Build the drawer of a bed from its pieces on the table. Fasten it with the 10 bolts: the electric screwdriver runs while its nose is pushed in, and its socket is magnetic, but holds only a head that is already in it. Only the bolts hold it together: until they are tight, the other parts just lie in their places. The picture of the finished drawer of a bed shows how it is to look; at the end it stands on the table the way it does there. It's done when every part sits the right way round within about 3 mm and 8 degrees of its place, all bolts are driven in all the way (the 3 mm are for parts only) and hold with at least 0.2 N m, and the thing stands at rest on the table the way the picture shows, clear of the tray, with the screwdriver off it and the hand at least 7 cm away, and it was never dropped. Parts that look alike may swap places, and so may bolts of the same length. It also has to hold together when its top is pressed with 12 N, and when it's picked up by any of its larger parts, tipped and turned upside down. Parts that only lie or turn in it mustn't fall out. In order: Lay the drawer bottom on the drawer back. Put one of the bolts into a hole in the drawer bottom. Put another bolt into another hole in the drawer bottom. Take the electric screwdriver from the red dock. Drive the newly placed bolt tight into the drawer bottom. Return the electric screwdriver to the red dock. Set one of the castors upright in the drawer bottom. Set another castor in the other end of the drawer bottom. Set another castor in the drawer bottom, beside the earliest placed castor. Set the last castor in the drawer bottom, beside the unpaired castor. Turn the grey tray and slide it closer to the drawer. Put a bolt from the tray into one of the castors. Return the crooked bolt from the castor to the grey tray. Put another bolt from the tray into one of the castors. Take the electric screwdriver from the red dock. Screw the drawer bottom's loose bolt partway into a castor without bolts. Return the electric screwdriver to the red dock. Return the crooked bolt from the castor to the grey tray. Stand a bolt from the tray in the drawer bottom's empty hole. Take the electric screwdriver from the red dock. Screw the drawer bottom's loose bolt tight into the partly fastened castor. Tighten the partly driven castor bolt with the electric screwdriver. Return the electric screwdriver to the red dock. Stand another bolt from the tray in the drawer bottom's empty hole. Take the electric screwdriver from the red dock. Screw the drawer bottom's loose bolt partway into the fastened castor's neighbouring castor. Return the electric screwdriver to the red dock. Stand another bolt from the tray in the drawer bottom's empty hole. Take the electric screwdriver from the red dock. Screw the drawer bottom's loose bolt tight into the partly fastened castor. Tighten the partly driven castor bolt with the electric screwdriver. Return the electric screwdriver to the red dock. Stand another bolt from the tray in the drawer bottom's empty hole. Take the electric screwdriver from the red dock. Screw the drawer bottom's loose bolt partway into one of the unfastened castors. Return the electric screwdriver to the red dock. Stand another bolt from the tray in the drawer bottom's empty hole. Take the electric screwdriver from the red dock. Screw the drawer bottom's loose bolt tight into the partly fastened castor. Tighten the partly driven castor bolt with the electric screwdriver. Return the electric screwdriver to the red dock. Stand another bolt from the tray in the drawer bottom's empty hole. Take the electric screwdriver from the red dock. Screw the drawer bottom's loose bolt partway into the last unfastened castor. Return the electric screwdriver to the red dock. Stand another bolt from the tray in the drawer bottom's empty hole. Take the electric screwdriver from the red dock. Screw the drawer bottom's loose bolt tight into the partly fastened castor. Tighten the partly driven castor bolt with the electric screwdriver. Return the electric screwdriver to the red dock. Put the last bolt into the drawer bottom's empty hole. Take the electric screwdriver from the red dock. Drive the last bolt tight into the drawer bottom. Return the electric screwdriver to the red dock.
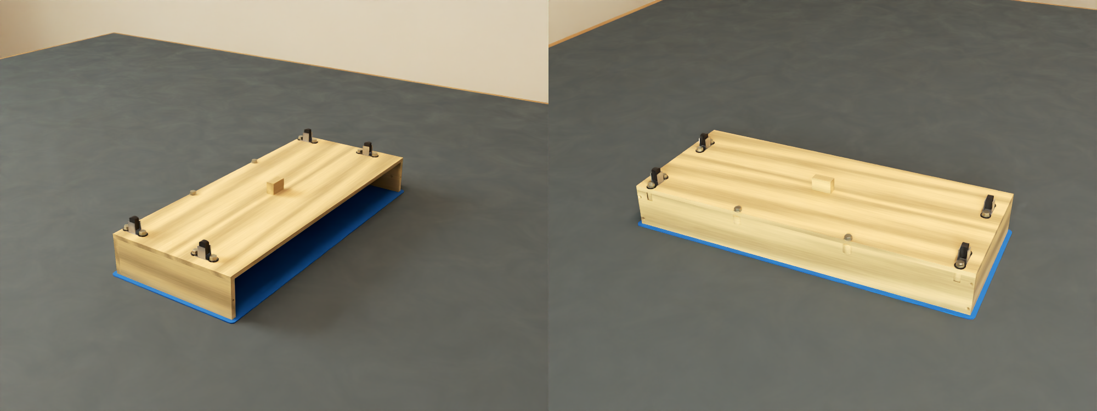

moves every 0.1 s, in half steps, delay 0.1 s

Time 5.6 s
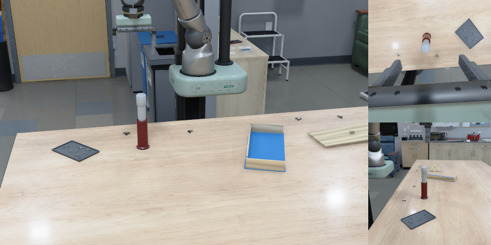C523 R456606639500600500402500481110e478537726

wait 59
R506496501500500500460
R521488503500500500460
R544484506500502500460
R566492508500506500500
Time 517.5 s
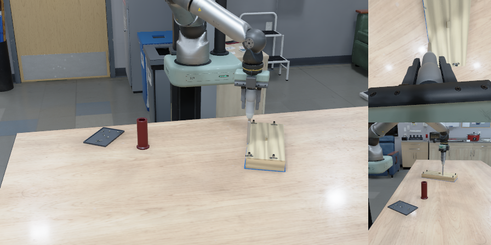C523 R553650629500600502598500482035e488558682

R500488503
R501486504
R501486507
R500488510
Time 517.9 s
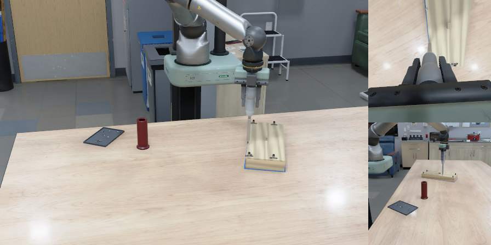C523 R553647630500600502598500483035e487556683

R502490512
R503492510
hold
hold
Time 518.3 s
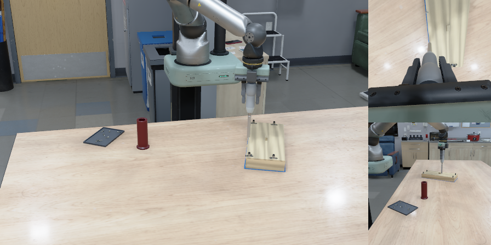C523 R554646632500600501598500482035e487554684

hold
hold
hold
hold
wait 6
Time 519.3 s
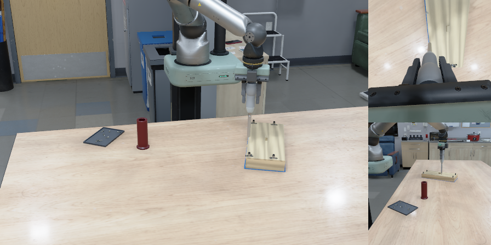C523 R554646632500600502598500482035e487554684

hold
hold
hold
hold
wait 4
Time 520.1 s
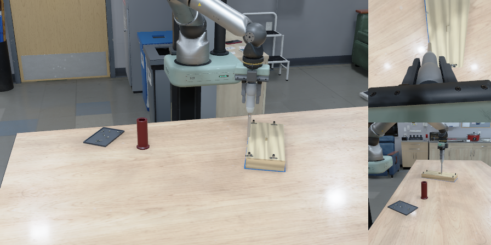C523 R554646632500600502598500482035e487554684

hold
hold
hold
hold
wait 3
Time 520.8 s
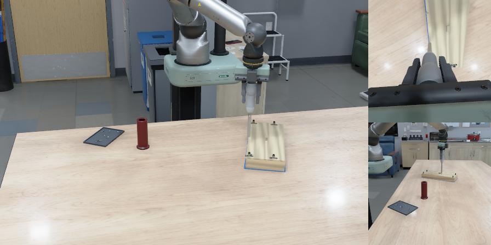C523 R554646632500600502598500482035e487554684

hold
hold
hold
hold
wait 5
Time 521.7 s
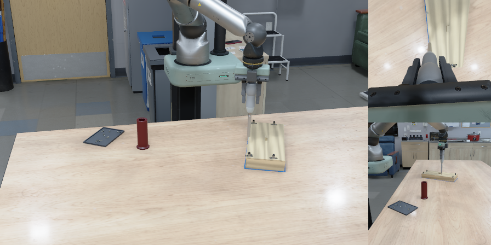C523 R554646632500600502598500482035e487554684

hold
hold
hold
hold
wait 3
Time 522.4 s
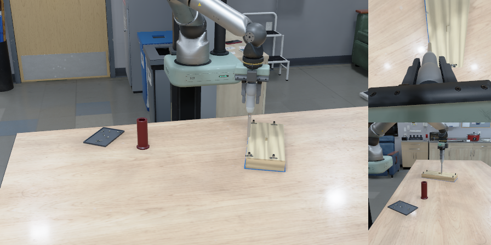C523 R554646632500600502598500482035e487554684

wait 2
R502496499
R508488491
R519480482501500502500
R530480467501500504500
R540486454501500507500
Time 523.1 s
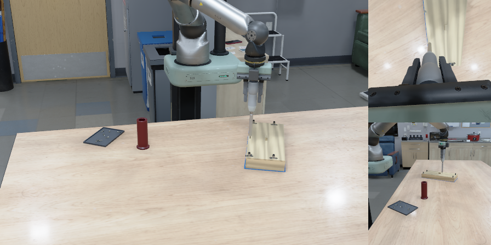C523 R556643629499600502598501482035e492556682

R551494442501500507500
R557500437501500507500
R556502439501500507500
R553504441499500506500
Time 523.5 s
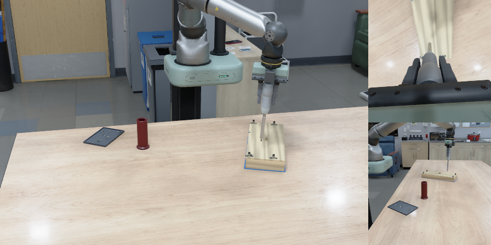C523 R568642617493600504598507482035e510566675

R545506450499500506500
R537510459499500506500
R524514472
R510516484
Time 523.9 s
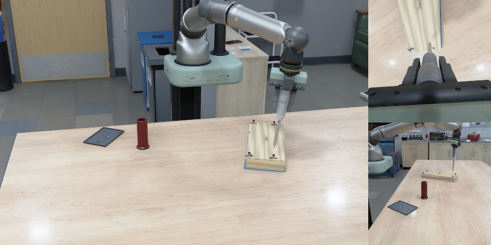C523 R577644607490599504598511482035e526577673

R502508493
hold
hold
R498498501
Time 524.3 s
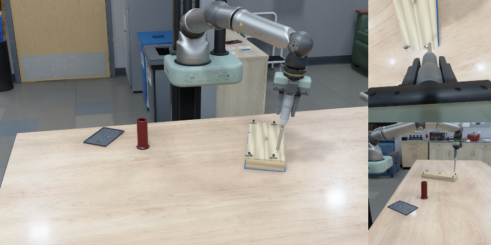C523 R578646605489599504598511482035e527578673

hold
hold
hold
hold
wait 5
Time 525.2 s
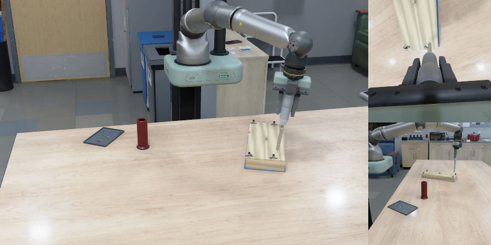C523 R578646606489599504598511482035e526578673

hold
hold
hold
hold
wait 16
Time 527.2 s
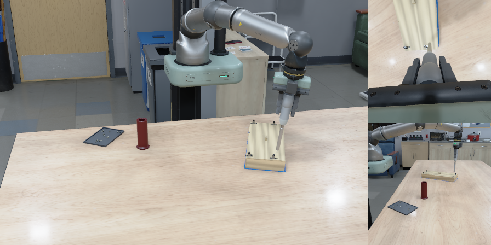C523 R578646606489599504598511482035e526578673

hold
hold
hold
hold
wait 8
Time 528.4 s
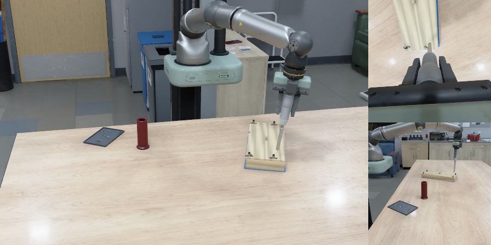C523 R578646606489599504598511482035e526578673

hold
hold
hold
hold
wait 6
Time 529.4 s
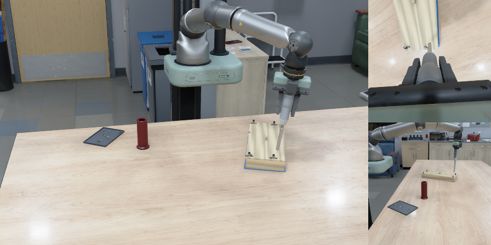C523 R578646606489599504598511482035e526578673

hold
R499500496
R497506487
R497508484
R497508487
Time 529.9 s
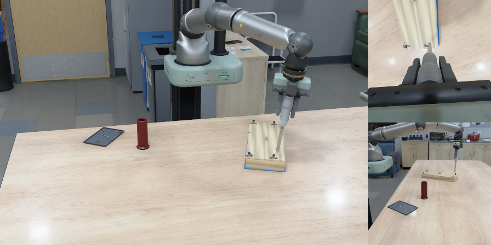C523 R577647603490599504598511482035e528581673

R497504490
R498504491
R499504496
hold
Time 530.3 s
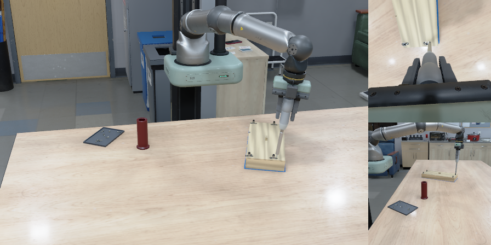C523 R577649602489599504598511482035e530583672

hold
R500502500
R500504500
R500504500
hold
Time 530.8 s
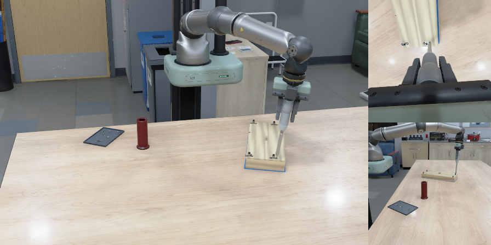C523 R577650602489599504598511482035e530583672

R500500500
hold
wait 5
R503498500
R504500502
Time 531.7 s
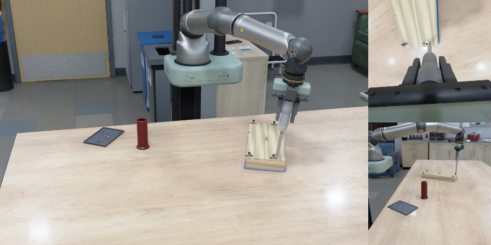C523 R577650601489599504598511482035e530583672

hold
R501502502
R500502500
R500502500
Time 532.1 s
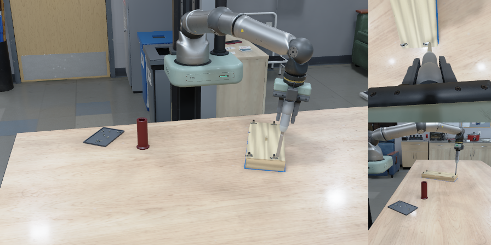C523 R577651602489599504598511482035e530584672

hold
hold
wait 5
R498500501
R495500504
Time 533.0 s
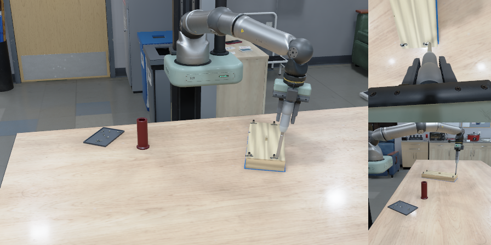C523 R577651602489599504598511482035e530583672

R494500502
R497500497
R502500496
R506500498
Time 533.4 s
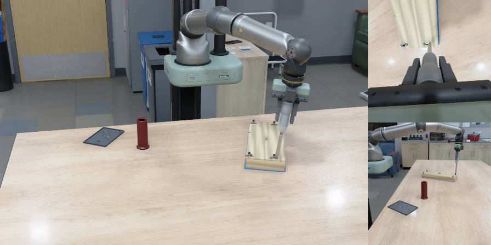C523 R577651602490599504598511482035e529584672

R503500500
R500500503
R498500504e485498497
R498500501
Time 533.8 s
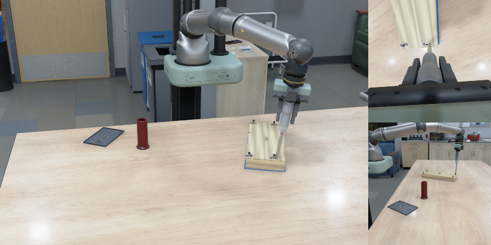C523 R577651602489599504598511482035e529583672

hold
R497500500500500497500
R491498502499498493500
R487498503498500488500
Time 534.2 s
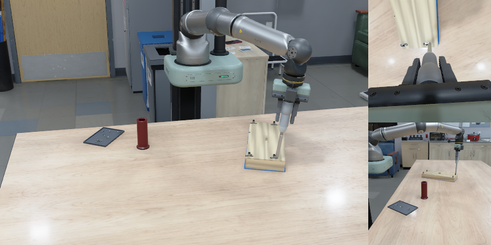C523 R576651602491600503598510483035e525582672

R486498501498500488500
R488498502498500491500
R491498502499500493500
R496498501499500496500
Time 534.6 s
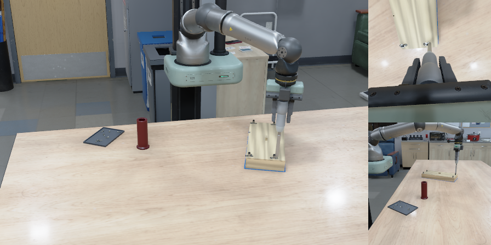C523 R574651603499600502598501483035e517579671

hold
hold
R500498500
hold
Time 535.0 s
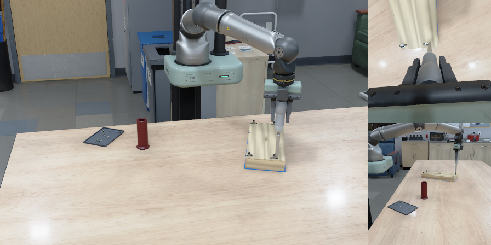C523 R573651603500600502598500483035e516579671

hold
hold
R500500500
R500502500
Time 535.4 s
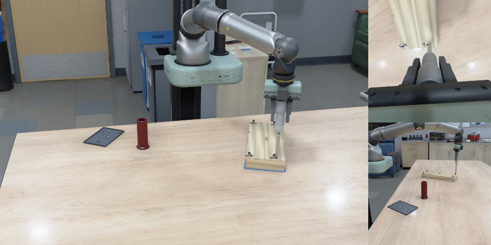C523 R573651603500600502598500483035e516579671

R500504500
hold
R500506500
R500508500
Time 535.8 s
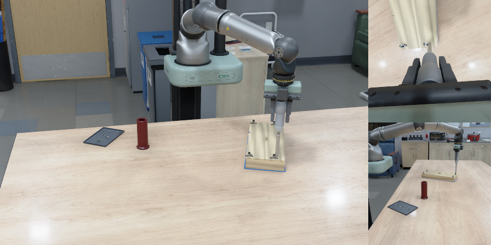C523 R573651603500600502598500483035e516579671

hold
R500508500
hold
R502508499
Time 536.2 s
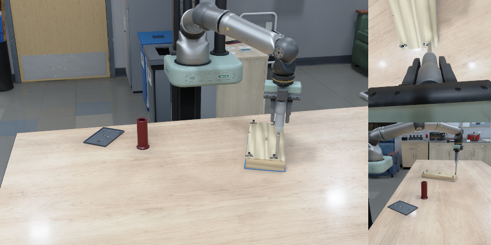C523 R573651603500600502598500483035e516579671

hold
hold
hold
R500508500
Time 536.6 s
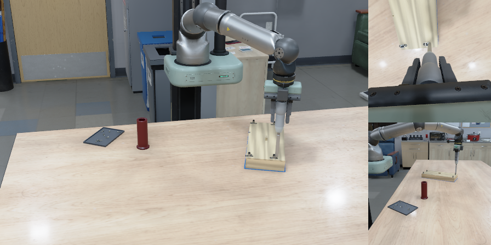C523 R573651603500600502598501483035e517579671

hold
hold
hold
hold
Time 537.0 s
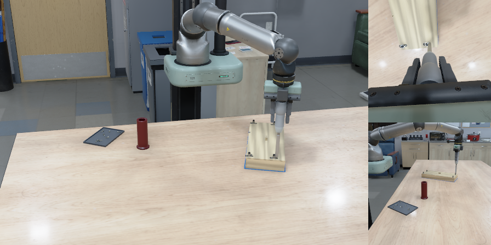C523 R573651603500600502598500483035e517579671

hold
hold
R500504500
R501500502
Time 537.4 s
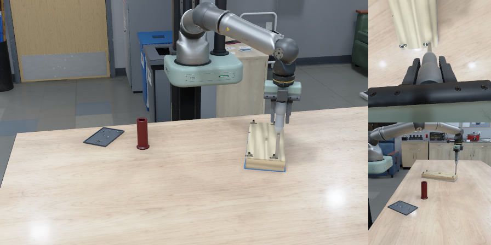C523 R573651603500600502598500483035e517579671

R501500502
hold
hold
hold
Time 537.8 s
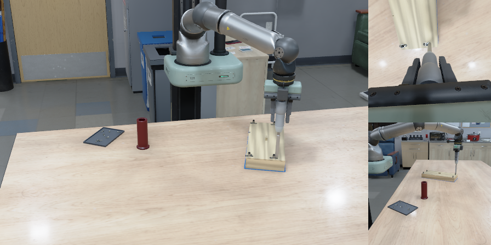C523 R573651603500600501598500483035e516579671

hold
hold
hold
hold
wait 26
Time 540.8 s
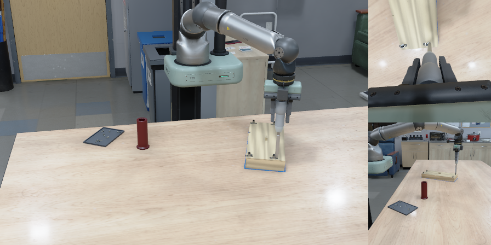C523 R573651603500600501598500483035e516579671

R506502508493500504500
R515502521480500511500
R520504530473500517500
R521506535470500517500
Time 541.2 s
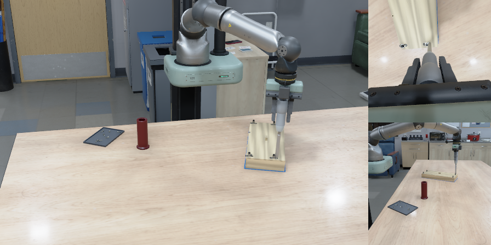C523 R575651605495600494598504482035e516574673

R520510533470500517500
R520512533470500517500
R517510530477500513500
R512506521488500507500e518490509
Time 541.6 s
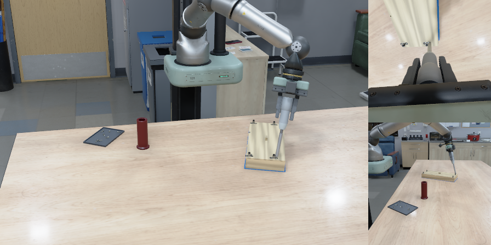C523 R580653613480592468597514480035e524561679

R507500512
R501492502505500496500
R496486495511500494500
R494484492512500493500
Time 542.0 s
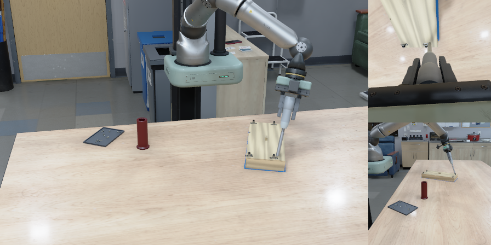C523 R581653615480592467597514480035e522561679

R493482488514500491500
R492478484515498490500
R489478480516500492500
R489482483516500492500
